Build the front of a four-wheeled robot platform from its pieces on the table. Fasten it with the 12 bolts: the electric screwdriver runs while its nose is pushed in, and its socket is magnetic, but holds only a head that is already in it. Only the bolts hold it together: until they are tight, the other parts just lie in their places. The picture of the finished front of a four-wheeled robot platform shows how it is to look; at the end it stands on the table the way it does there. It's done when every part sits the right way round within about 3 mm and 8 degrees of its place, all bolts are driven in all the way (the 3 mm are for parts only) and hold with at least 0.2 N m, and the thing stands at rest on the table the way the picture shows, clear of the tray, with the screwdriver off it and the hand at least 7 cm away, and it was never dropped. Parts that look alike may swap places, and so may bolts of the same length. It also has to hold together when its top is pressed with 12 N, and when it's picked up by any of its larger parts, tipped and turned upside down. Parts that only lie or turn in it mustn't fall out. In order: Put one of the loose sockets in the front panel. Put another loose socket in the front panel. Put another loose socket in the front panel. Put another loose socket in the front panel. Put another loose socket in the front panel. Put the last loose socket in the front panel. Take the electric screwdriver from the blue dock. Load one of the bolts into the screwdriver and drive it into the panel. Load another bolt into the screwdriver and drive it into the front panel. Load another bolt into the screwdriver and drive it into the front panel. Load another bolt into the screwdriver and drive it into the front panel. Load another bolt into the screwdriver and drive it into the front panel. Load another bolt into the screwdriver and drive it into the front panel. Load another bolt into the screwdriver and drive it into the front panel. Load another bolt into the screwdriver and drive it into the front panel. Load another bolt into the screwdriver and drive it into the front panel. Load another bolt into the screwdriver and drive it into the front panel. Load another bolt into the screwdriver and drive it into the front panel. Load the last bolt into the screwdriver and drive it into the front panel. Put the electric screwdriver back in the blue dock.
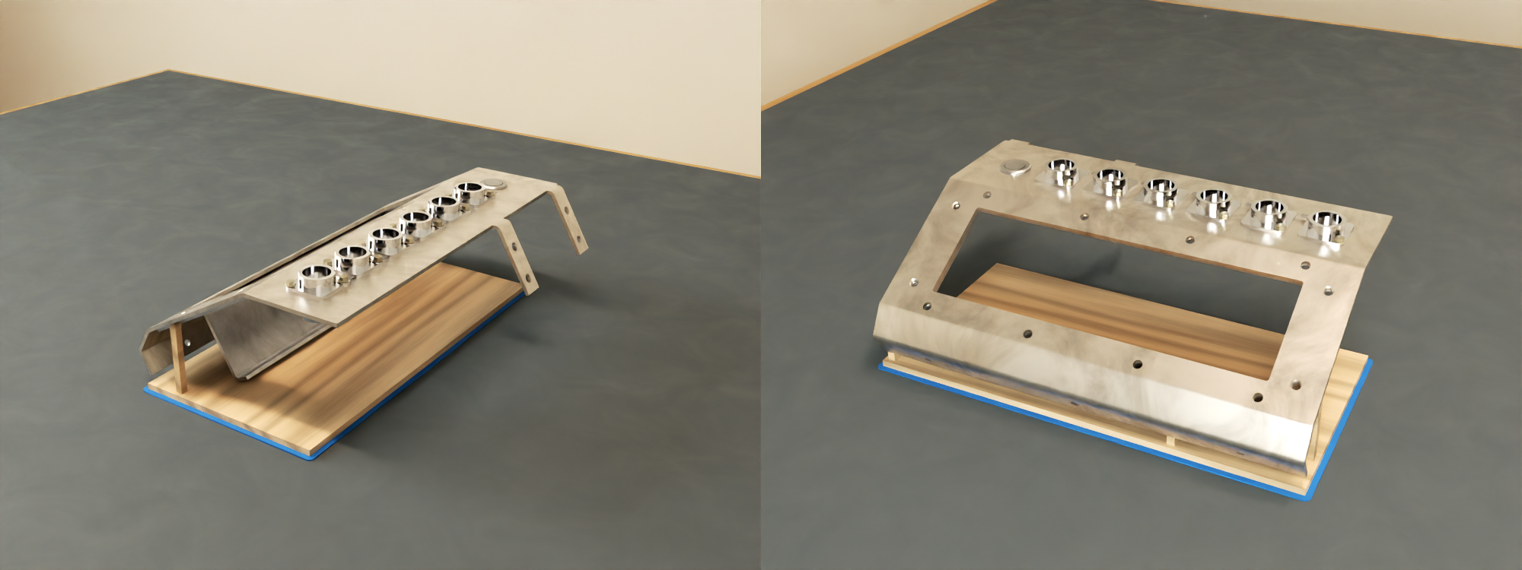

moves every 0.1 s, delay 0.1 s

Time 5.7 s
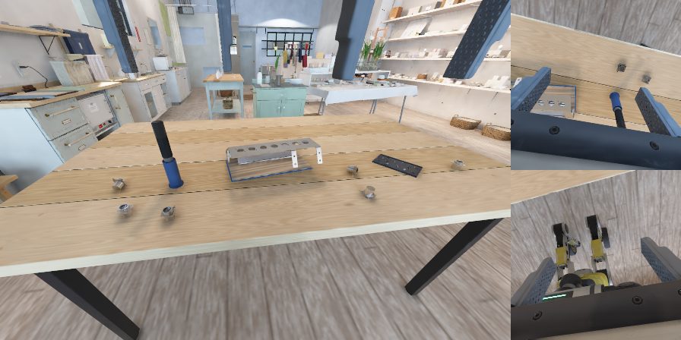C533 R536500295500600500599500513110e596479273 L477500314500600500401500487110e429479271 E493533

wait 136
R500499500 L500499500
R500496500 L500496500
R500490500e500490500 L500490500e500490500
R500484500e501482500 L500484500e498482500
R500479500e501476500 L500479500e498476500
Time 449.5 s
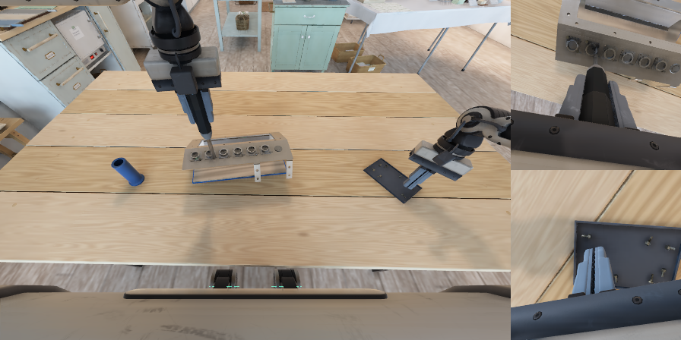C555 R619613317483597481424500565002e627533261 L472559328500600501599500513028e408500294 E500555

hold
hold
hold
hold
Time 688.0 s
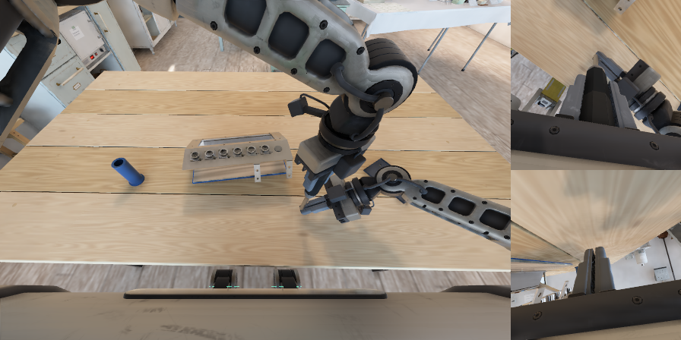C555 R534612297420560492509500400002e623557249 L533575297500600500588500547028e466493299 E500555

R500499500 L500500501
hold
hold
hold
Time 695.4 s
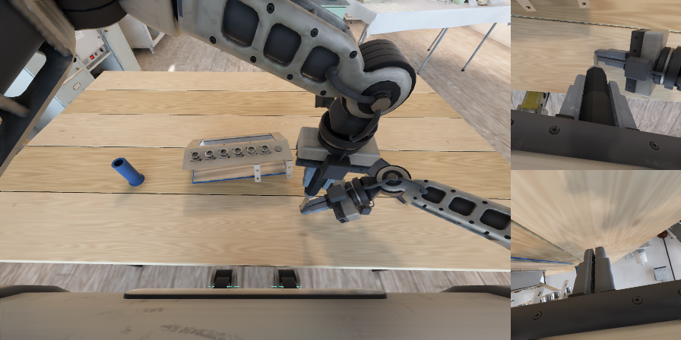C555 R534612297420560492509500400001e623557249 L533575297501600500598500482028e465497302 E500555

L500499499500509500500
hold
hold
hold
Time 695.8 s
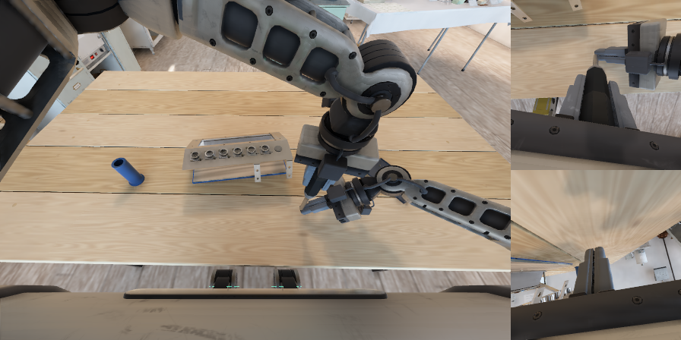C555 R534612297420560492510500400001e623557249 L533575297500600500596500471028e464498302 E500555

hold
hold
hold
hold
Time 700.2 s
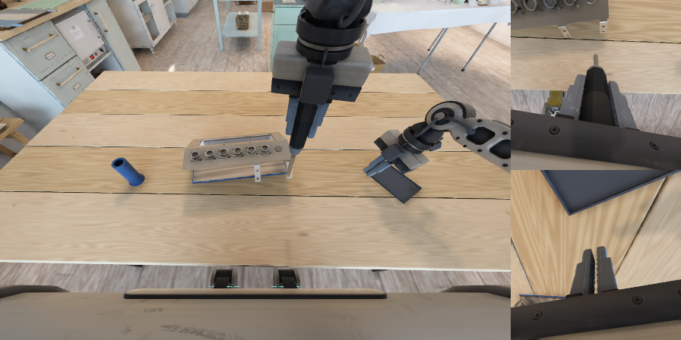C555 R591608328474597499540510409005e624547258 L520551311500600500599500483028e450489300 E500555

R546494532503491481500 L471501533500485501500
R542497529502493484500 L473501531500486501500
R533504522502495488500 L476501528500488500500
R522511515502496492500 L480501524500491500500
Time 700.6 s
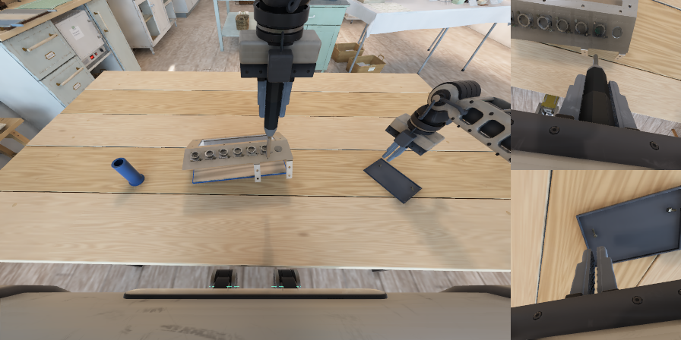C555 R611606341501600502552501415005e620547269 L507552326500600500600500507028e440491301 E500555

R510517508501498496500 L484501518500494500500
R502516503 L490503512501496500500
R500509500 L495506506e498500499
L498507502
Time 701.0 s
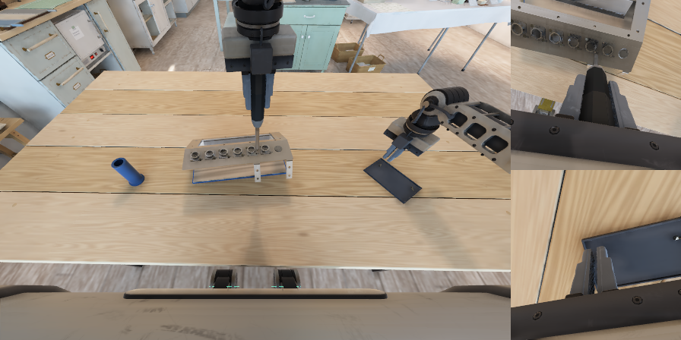C555 R614612343504600503554500416005e618549270 L502553332500600500599500514028e437492301 E500555

L500505500
L500503500
hold
hold
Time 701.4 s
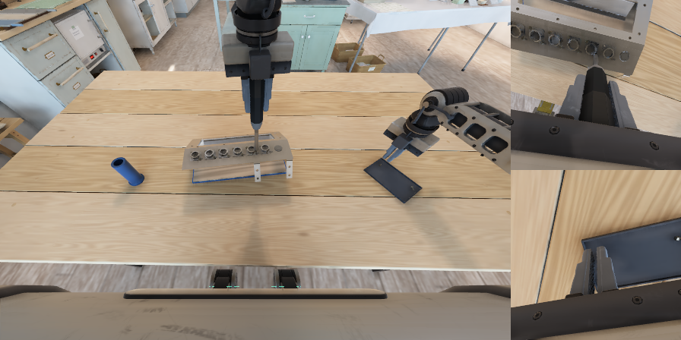C555 R614611343504600503554500416005e618549270 L502555332500600501599500513028e437492301 E500555

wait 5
L500500499
L499501499
L499502499
hold
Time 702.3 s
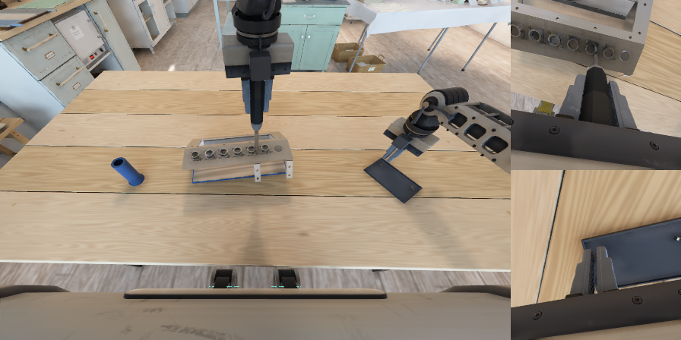C555 R614611343504600503554500416005e618549270 L502555332500600501599500513028e437492301 E500555

L500501500
L500502500
L500502500
L500501499
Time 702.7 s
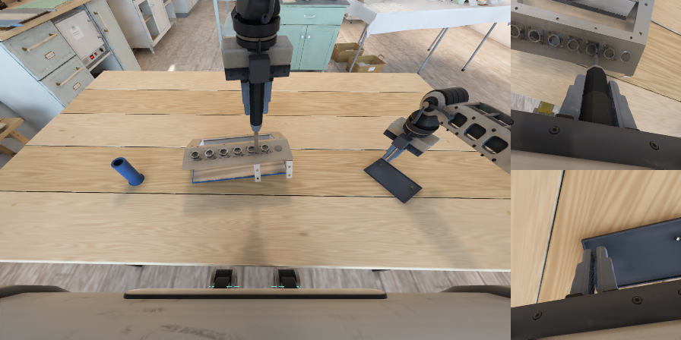C555 R614611343504600503554500416005e618549270 L502556332500600501599500513028e437492302 E500555

hold
hold
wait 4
L500500500499500500500
L500501500
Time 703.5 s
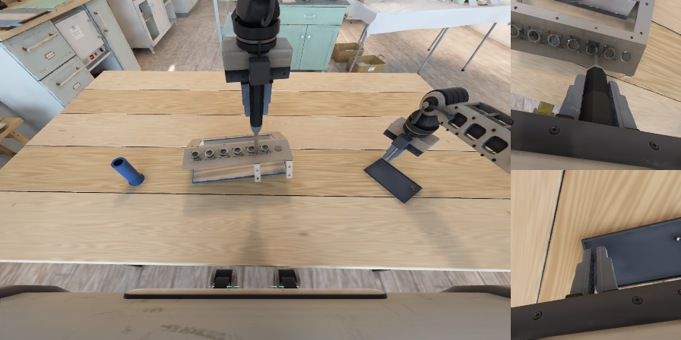C555 R614611343504600503554500416005e618549270 L502557332500600501599500513028e437493302 E500555

L500502500
hold
hold
R500501500
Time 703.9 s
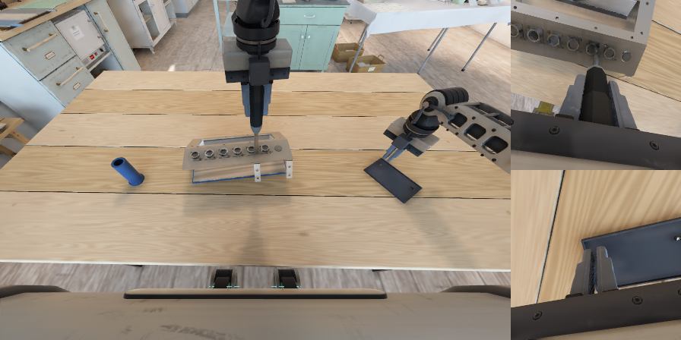C555 R614611343504600503554500416005e618549270 L502557332500600500599500513028e437493302 E500555

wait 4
L500499500
hold
hold
hold
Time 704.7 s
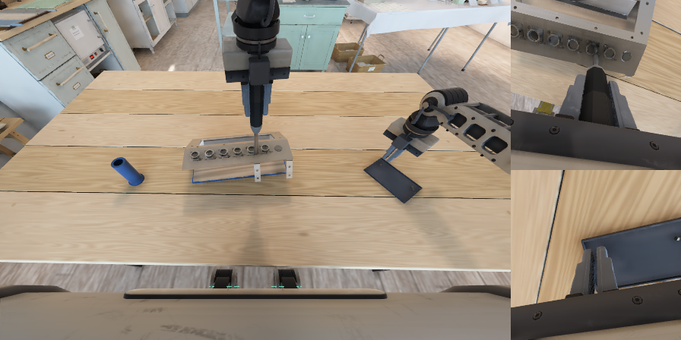C555 R614612343504600503554500416005e618549270 L502557332500600500599500513028e437493302 E500555

L500500500
L500501500
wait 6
L500499501
L501497501
hold
L501499499
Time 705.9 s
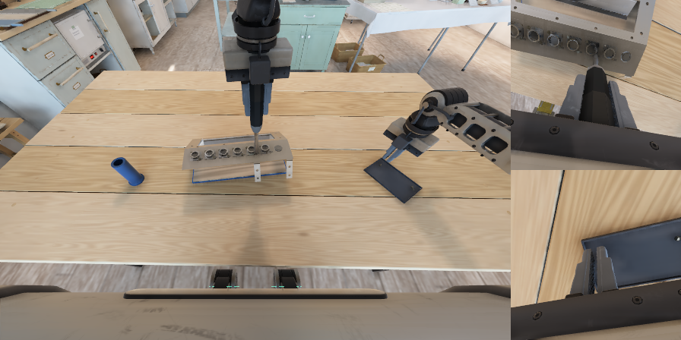C555 R614612343504600503554500416005e618549270 L502557332500600499599500513028e437493302 E500555

hold
L500501500
hold
hold
hold
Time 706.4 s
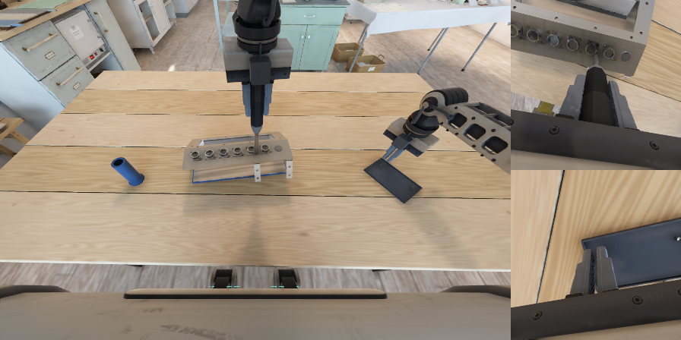C555 R614612343504600503554500416005e618549270 L502557332500600500599500513028e437493302 E500555

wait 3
L499499500
L499498500
hold
L500498500
L500499500
L500501500
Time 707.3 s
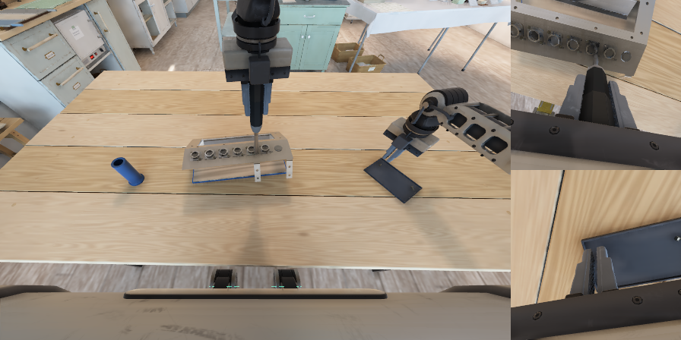C555 R614612343504600503554500416005e618549270 L502557332500600500599500513028e437493302 E500555

hold
hold
hold
hold
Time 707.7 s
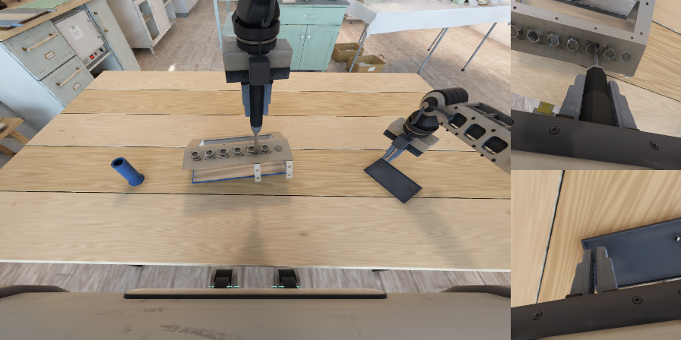C555 R614612343504600503554500416005e618549270 L502557332500600500599500513028e437493302 E500555

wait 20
R500500499500500499500
R499502499502500496500 L500501499
R498505498504501493500 L500503499
R498507498506502491500 L500504499
R498507499506502490500 L500505499
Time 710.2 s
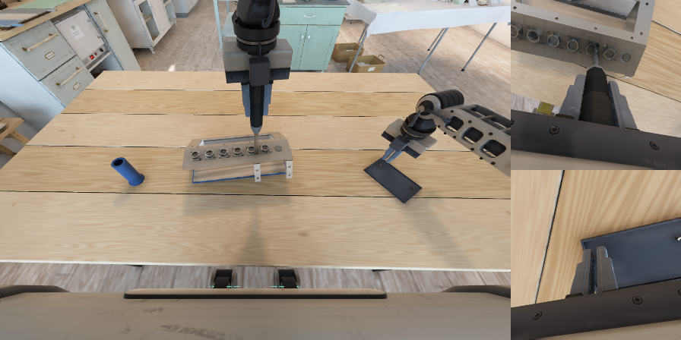C555 R613613343512599507553500415005e619550268 L502558332500600500599500513028e437493302 E500555

R497506499505501492500
R497505499503500494500 L500504500
R499504500502500497500 L500504500
R499504500
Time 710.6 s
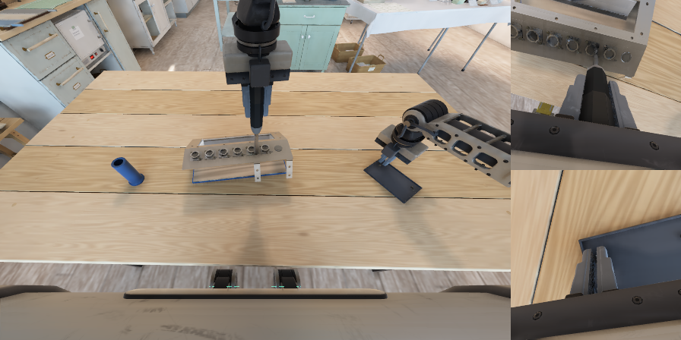C555 R612615342523597513552499415005e619550267 L502558332500600500599500513028e437493302 E500555

R500504500
R501503500 L500504500
R500503500
R500503500
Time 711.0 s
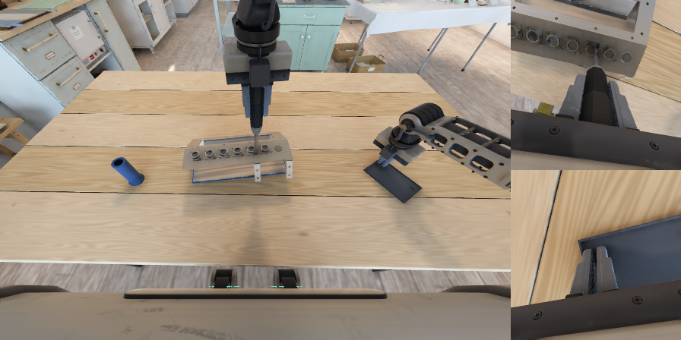C555 R612617342523596513552500414005e619551267 L502558332500600500599500513028e437494302 E500555

L500504499
hold
hold
R500501500500500500495 L500504500
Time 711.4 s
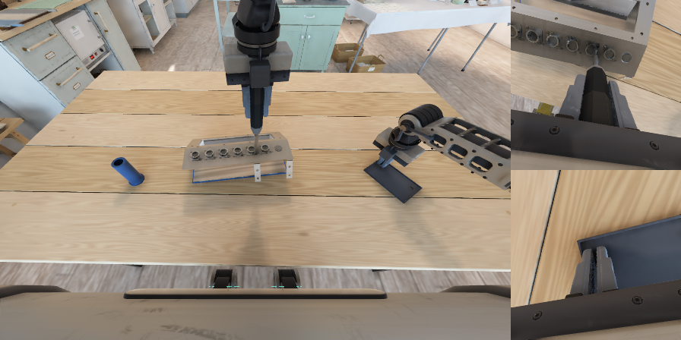C555 R612617342522597513552500415005e619551267 L502558332500600501599500513028e437493302 E500555

hold
hold
hold
hold
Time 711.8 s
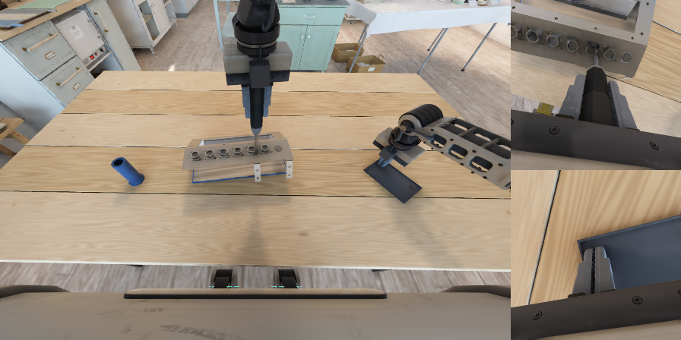C555 R612617342523596514552500414002e619551267 L502558332500600500599500513028e437494302 E500555

hold
L500504499
R500497500
R500492500
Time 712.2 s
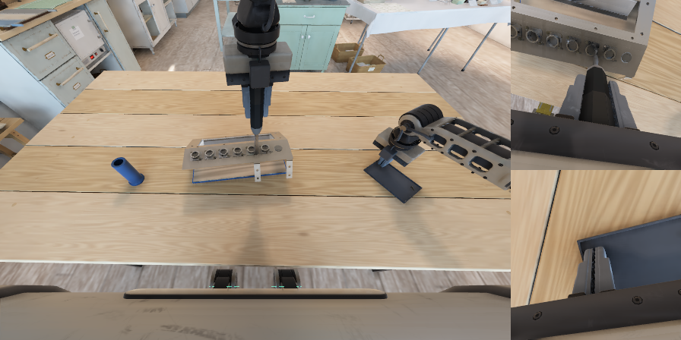C555 R612617342523596513552500414002e619551267 L502559332500600501599500513028e437494302 E500555

R501487501 L500504500
R501487500
R500492500
R500497500
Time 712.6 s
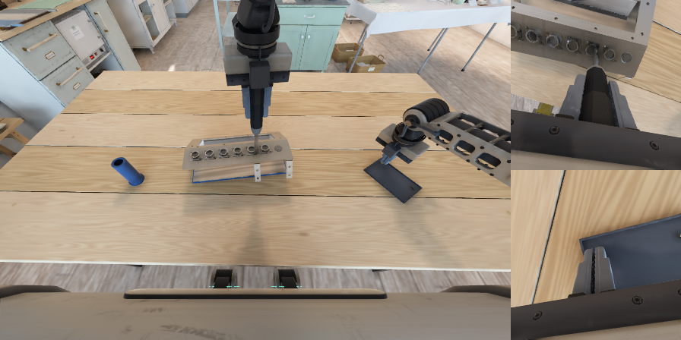C555 R613613342522597513552500415002e620549266 L502559332500600500599500513028e437494302 E500555

hold
hold
hold
hold
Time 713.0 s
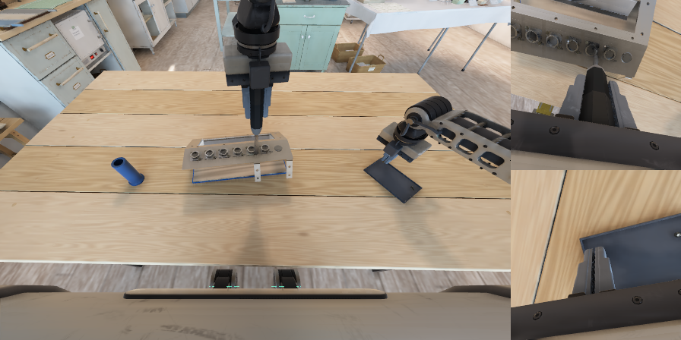C555 R612612342522597513552500415002e620549266 L502559332500600500599500513028e437494302 E500555

hold
L500504499
hold
L500504500
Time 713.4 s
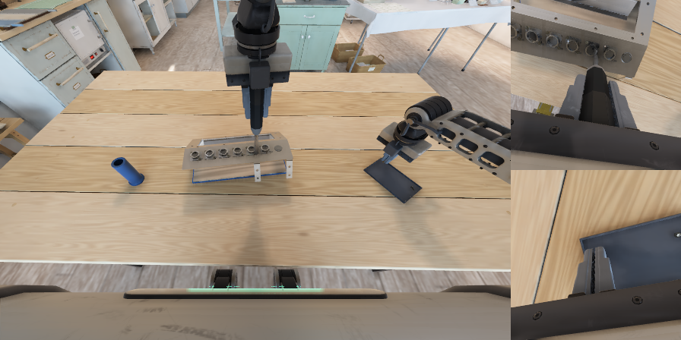C555 R613612342523596513552500414002e620549266 L502559332500600500599500513028e437494302 E500555

hold
hold
L500503499
L500501499
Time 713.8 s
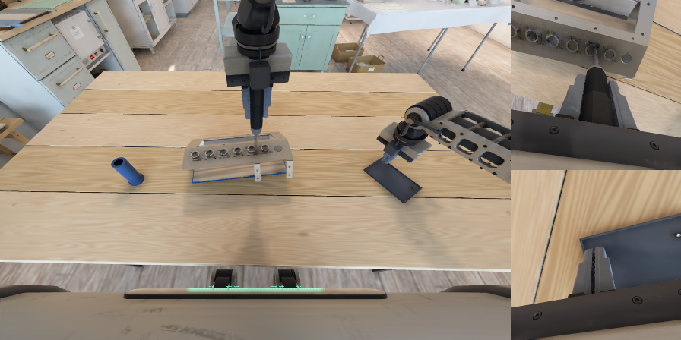C555 R613612342523596514552500414002e620549266 L502559332500600500599500514028e437494302 E500555

L500499499
L500498500
hold
L500499499
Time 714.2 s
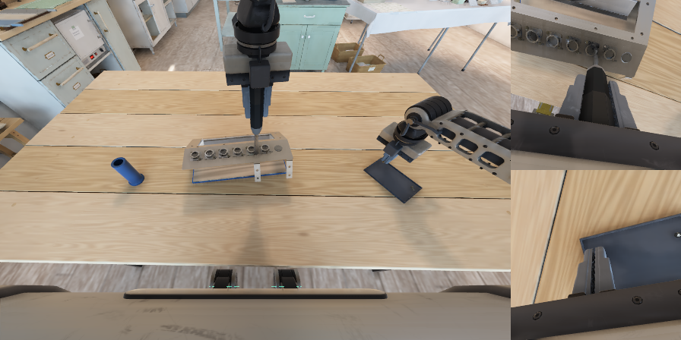C555 R613612342522597513552500415002e620549266 L502558332500600500599500513028e437494302 E500555

hold
hold
hold
hold
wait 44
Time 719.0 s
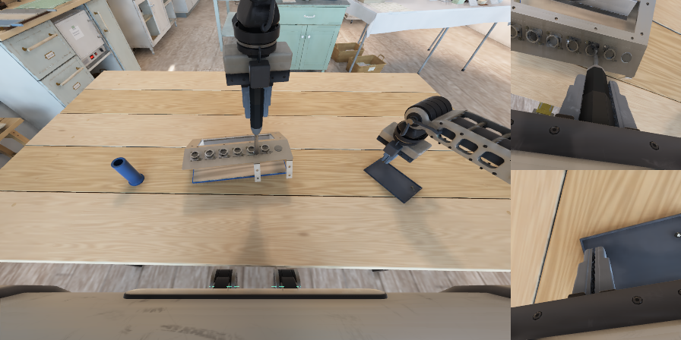C555 R613612342522597513552500415002e620549266 L502558332500600500599500513028e437493302 E500555

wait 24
R498494499
R495486497500501502500
R485486490499502507500 L500495500
R472495482499503513500 L500489500
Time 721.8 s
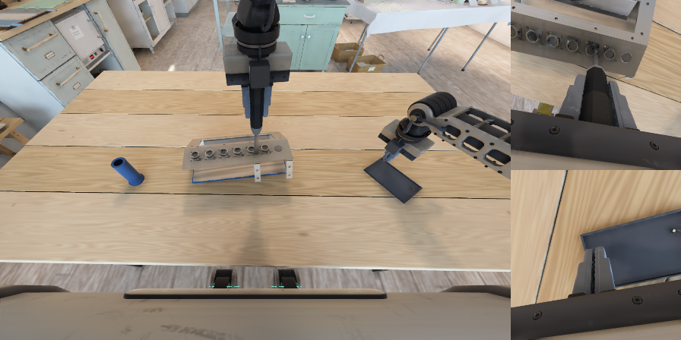C555 R611608341520597513551501414002e621548266 L502558332500600500599500513028e437493302 E500555

R461504474498505519500 L502484497
R453507470497507525500 L505485494500501500500
R450507469495508529500 L511490488
R451507469493509531500 L517495479
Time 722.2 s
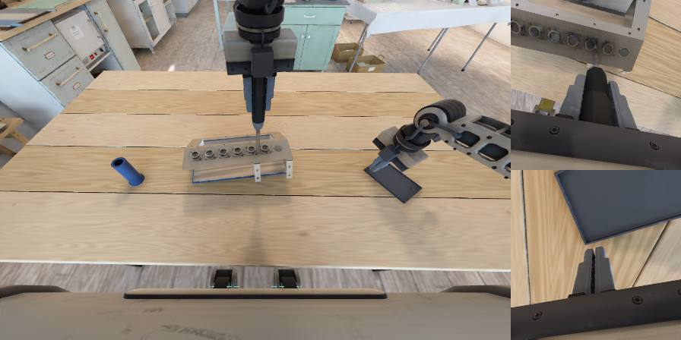C555 R594610330492599509542512410002e624546259 L504553330500600500599500513028e438492301 E500555

R453505470492509532500 L525498471500501500500
R453502471491508532500 L531499465
R453501471490507531500 L534500463500501500500
R451501470489507531500 L534500463500501500500
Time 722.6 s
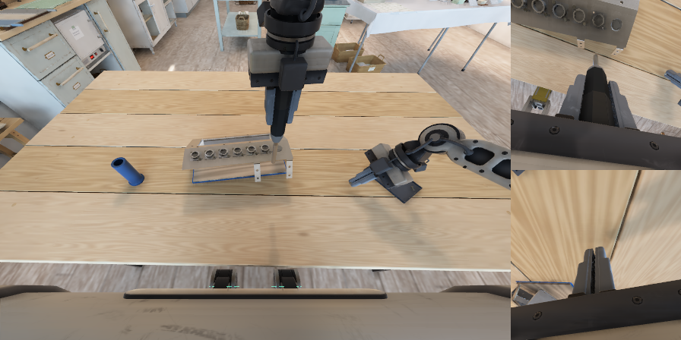C555 R573611317449586501524515404002e627546252 L515552317500600500599500511028e444489301 E500555

R450500469489506530500 L534500463500502500500
R451498470489504528500 L534501462
R455498473489503523500 L529511468500501500500
R461499477491502518500 L521526478500501500500
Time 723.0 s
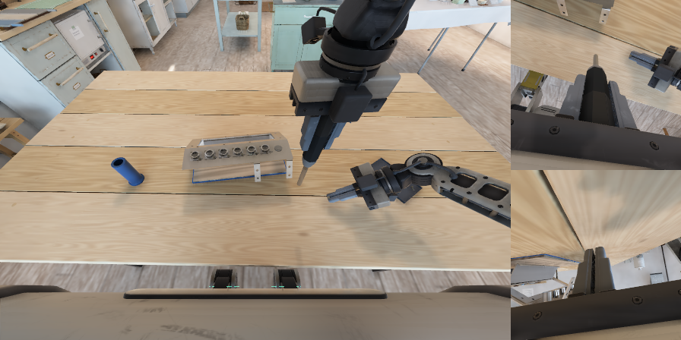C555 R552611304418557494511506401002e626551247 L530553301500600500600500509028e457487299 E500555

R466499483494501512500 L512534488e516510501
R470500489497501506500 L504532496500501499500
R474500493 L500524499
R479501496 L499516500
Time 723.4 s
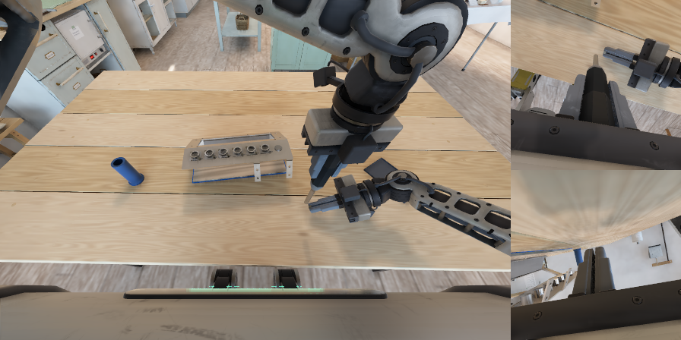C555 R538611298410544492509500400002e623558246 L534567297500600500600500508028e465490299 E500555

R486500498 L500511500
R494500499 L499510501
L499507500
R500500501
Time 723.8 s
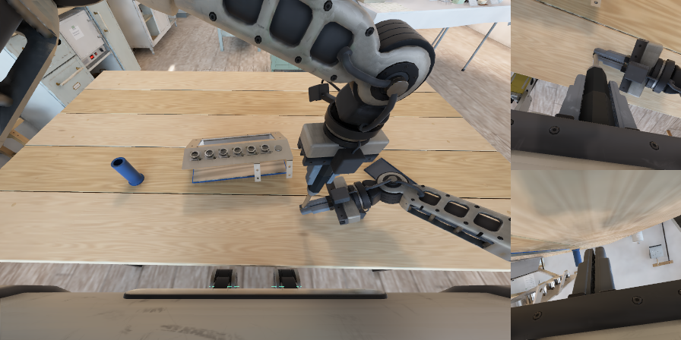C555 R533611297411544492509500400002e621560246 L534572297500600500600500508028e466493300 E500555

hold
hold
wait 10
L499501501
L498502501
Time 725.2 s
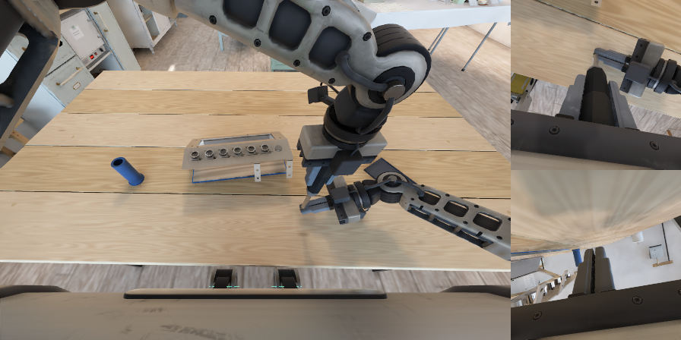C555 R533611297411544492509500400002e621560246 L534572297500600500600500508028e466493300 E500555

L498503501
L499503501
hold
L500501500
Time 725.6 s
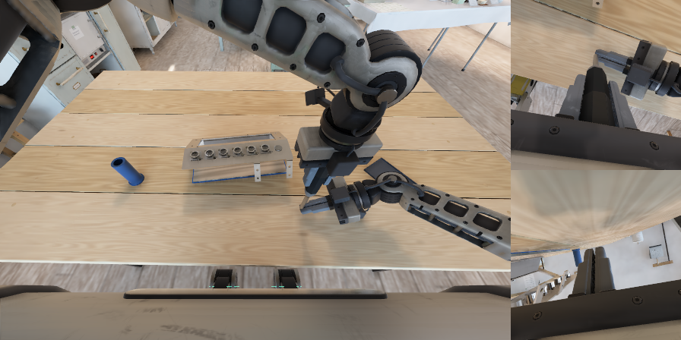C555 R533611297411544492509500400002e621560246 L533574297500600500600500508028e465494300 E500555

hold
L499500499
L500500499
hold
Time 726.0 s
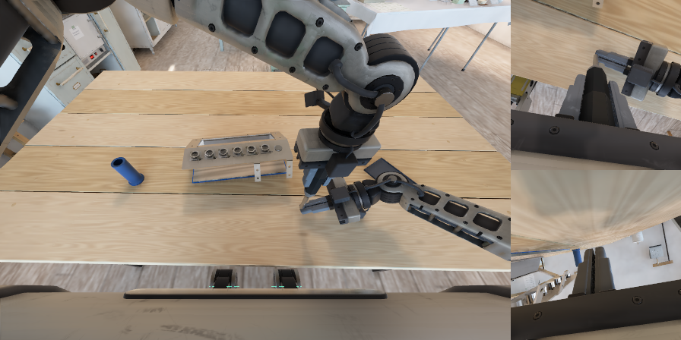C555 R533611297411544492509500400002e621560246 L533574297500600500600500508028e465494300 E500555

hold
R500499500 L500500500
hold
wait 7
L500500500500505500500
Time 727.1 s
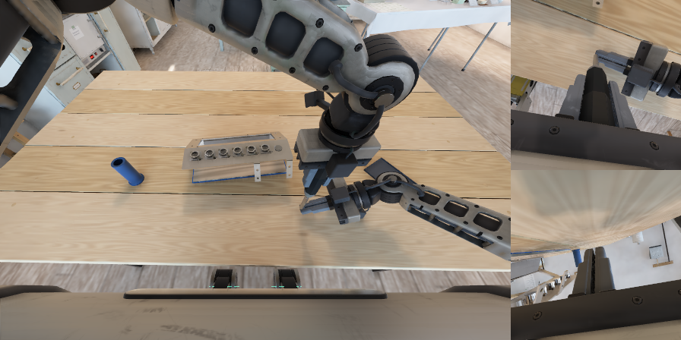C555 R533611297411544492509500400002e621560246 L533575297500600500600500508028e465494300 E500555

L500500500500511500500
L499500500500514500500
L499500500500515500500
L499500500500515500500
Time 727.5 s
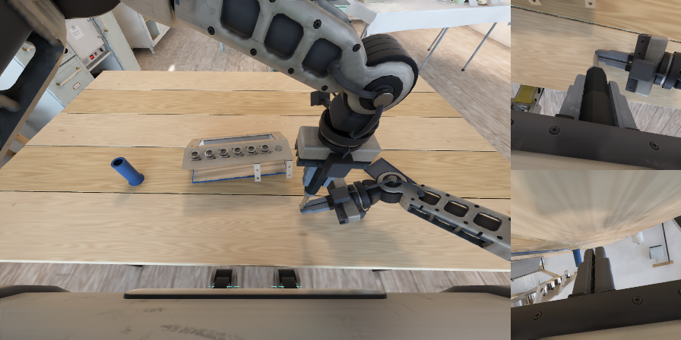C555 R533611297411544492509500400002e621560246 L533574297500600500600500492028e465495301 E500555

L500500500500515501500
L500500500500515501500
L500500500500515501500
L499499499500515500500
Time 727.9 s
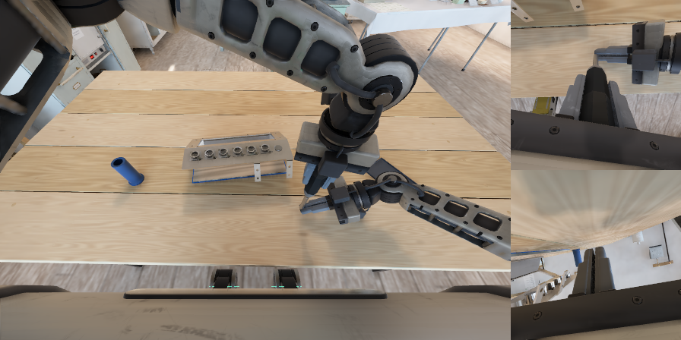C555 R533611297411544492509500400002e621560246 L533575297500600500595500470028e464497302 E500555

L499499499500515500500
L500499500500515501500
R501501500500500500500 L500499500499514501500
L500499500500514501500
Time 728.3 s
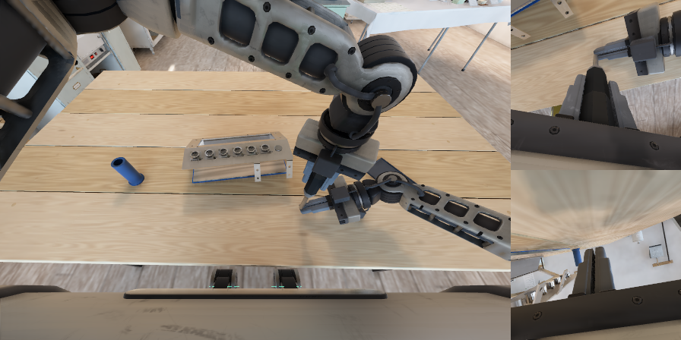C555 R533611297410544492509500400002e621560246 L533575297500600500586500449028e464498302 E500555

L500499500500515500500
L500499499500511501500
hold
hold
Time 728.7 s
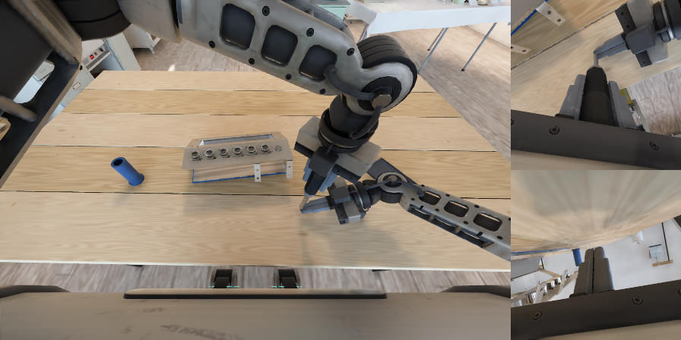C555 R533611297410544492509500400001e621560246 L533575297500600500576500435028e464499303 E500555

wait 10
L499500500
hold
hold
R500500500500500500515
